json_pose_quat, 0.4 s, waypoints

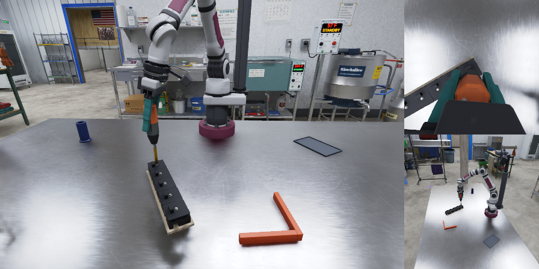R 360 -197 931, -4 -25 -97, -99 13 0, 33. Camera 896 -5 1137, -91 -7 -40, -7 100 -1
{"arm": {"position": [0.360, -0.197, 0.931], "rotation": [0.096, 0.656, -0.744, 0.083], "gripper": 0.033}}

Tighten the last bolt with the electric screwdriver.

{"arm": {"position": [0.360, -0.196, 0.930], "rotation": [0.096, 0.656, -0.744, 0.084], "gripper": 0.000}}
